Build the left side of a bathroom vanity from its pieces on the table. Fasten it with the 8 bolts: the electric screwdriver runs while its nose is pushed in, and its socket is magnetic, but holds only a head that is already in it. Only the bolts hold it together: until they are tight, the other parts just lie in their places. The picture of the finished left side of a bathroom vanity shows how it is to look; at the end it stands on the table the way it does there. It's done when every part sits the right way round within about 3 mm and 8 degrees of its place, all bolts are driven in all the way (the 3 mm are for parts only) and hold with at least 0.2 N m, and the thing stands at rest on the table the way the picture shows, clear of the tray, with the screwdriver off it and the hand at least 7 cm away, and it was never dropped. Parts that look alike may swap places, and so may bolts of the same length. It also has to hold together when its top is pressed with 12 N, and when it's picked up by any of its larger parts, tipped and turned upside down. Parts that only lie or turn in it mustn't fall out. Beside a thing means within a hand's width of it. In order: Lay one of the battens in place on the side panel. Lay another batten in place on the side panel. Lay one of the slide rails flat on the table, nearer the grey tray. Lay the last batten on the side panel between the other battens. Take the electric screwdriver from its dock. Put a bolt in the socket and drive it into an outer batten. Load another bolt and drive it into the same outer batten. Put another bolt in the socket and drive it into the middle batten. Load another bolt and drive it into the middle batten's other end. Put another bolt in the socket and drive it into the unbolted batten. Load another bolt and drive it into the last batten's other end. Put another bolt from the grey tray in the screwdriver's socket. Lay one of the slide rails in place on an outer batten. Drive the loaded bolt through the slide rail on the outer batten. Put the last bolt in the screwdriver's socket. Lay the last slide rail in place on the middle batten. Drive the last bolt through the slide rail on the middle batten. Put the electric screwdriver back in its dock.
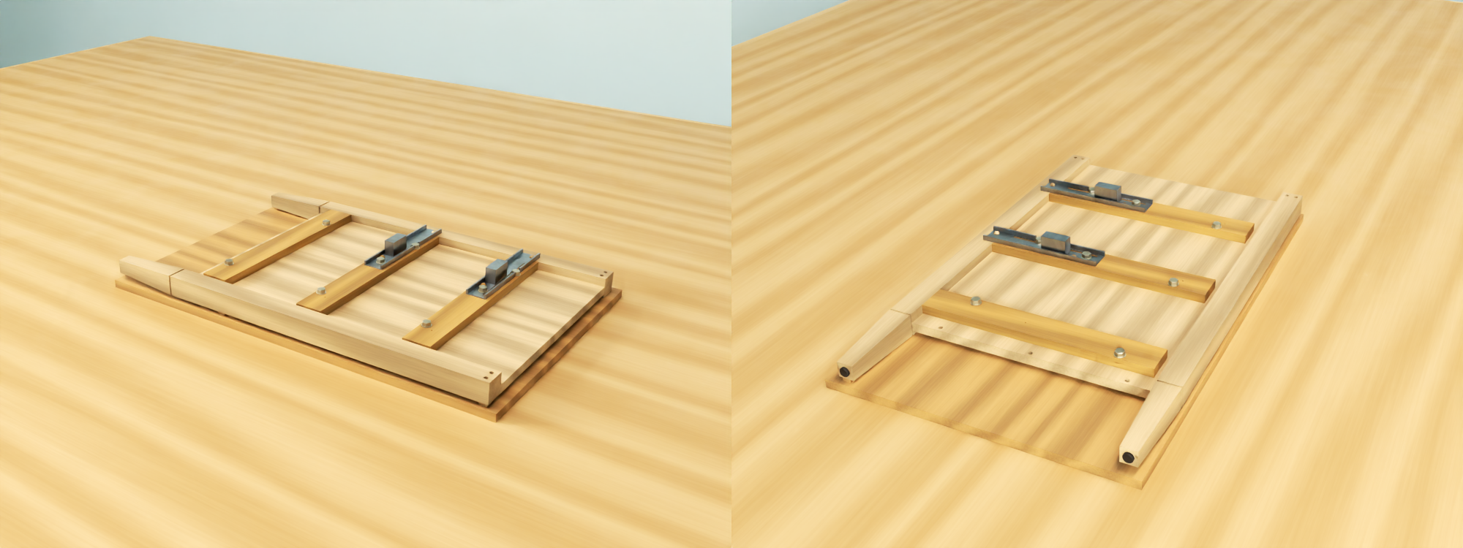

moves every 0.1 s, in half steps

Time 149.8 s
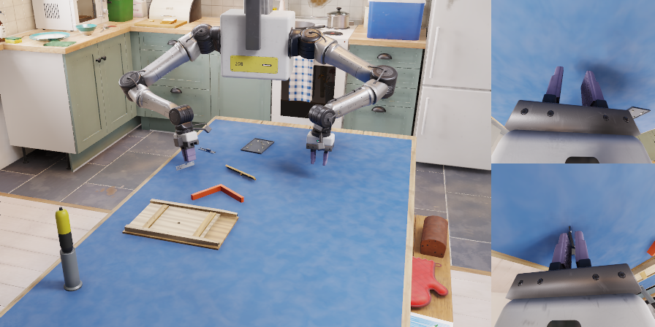C524 R446712736519596481561473425010e382655803 L567704702499600500406500533033e633635749

R504526498
R504518498
hold
hold
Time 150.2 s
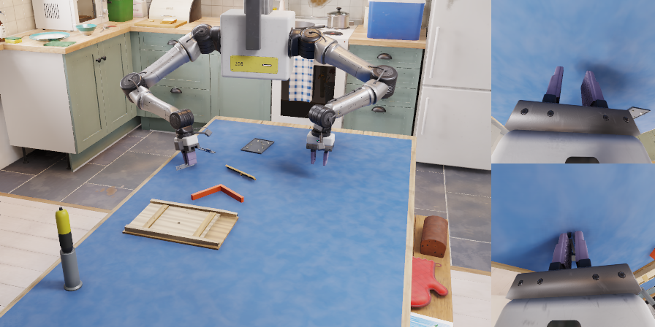C524 R447715736519596480561472426010e383657803 L567704702499600500406500533033e633635749

hold
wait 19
R500502500
R498502501500500500489
hold
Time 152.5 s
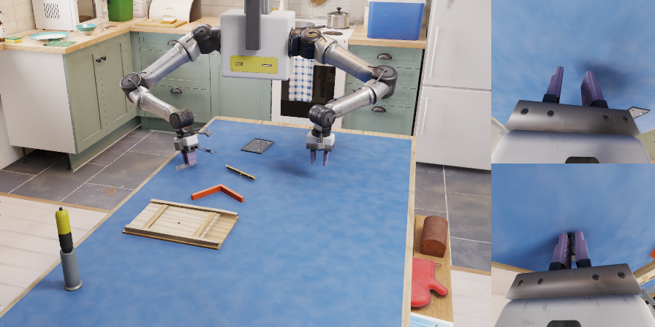C524 R447715736519596480561472426010e383657804 L567704702499600500406500533033e633635749

R500500500
hold
hold
hold
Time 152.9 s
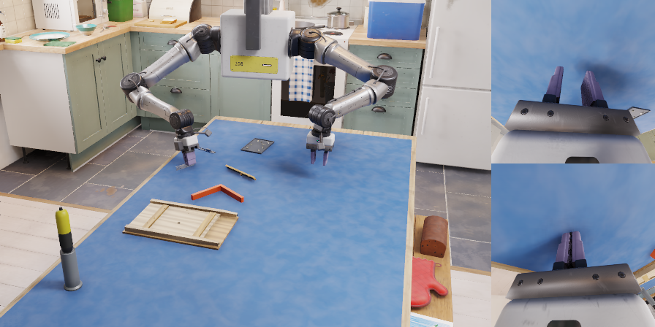C524 R447715736519596480561472426002e383657804 L567704702499600500406500533033e633635749

R500494500
R500480500
R503464497503504497500 L494498501498498501493
R511450491509514490500 L480494504496496502500
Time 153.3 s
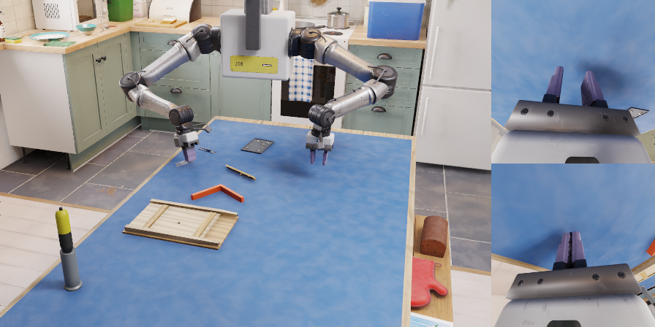C524 R447710735521596481558472423002e383655803 L566703702499600499405500532033e633635749

R521448482516524482500 L461490510493492505500
R528460475523534477500 L439484515487484510500
R534470472527538476500 L422478521484480513500
R536472472528540475500 L408474524483478516500
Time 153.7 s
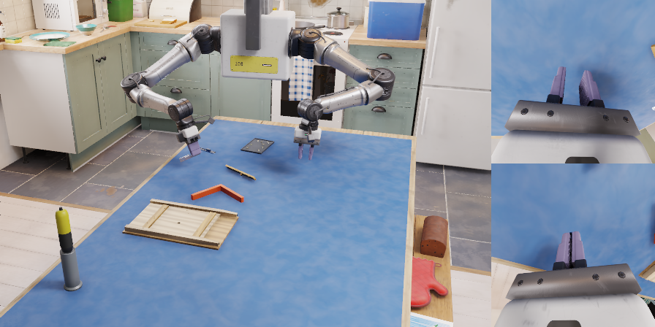C524 R453702731532594490536478409002e386655797 L554700705493599490403496522026e631637747

R533472471530540474500 L404472526483476516500
R533474471531540476500 L402474525484476518500e458518474
R534474472533538480500 L401472523482476519500
R535472474535536481500 L402472525483478520500
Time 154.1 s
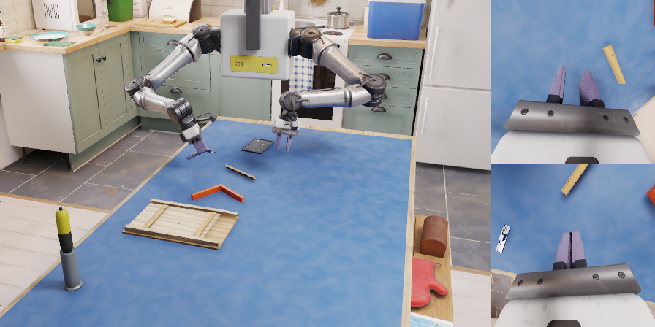C524 R461695723548588501501501400002e392657790 L530692710483595473402483504026e621642741

R534472472537536480500 L404472524485478522500
R534472472538536482500 L404472526485478522500
R533472471539536483500 L403472527485478522500e426530475
R531472471541534484500 L403472527486478523500
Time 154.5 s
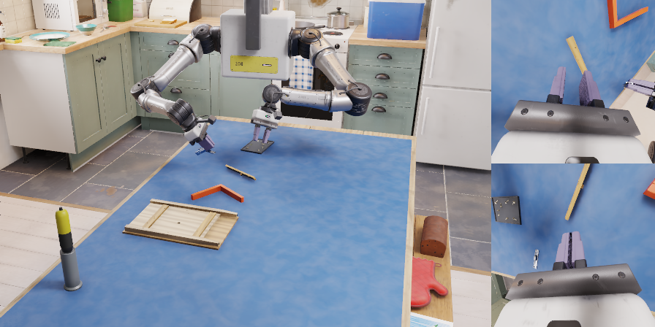C524 R468689717562578511476532408002e399657783 L509686715473588460406467490026e607649736

R533470471541532484500 L403470527486480523500
R534470472542530486500 L404470526489480524500e411532486
R530474474541528489500 L404472524489480524500
R525476476537522491500 L405474521487482525500
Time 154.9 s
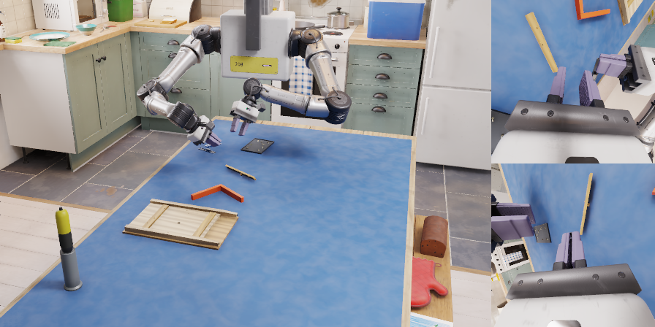C524 R474684711571568518463558427002e406657776 L490680720466579449415452481026e587656733

R520480481529518492500 L413484516489486524500e419524504
R514488487522512495500 L428502500493488518500
R510494493512506497500 L449516487496492511500
R504498498504502498500 L471520484
